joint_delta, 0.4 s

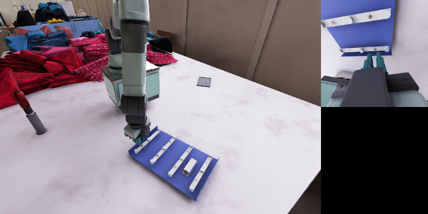R joints 8 50 -12 118 21 28 -58, 337 -139 65, -23 8 -97, 35 -92 -16, 14. Camera 772 -308 553, -69 44 -58, 56 83 -3

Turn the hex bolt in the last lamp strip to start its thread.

R563470586559386365295500
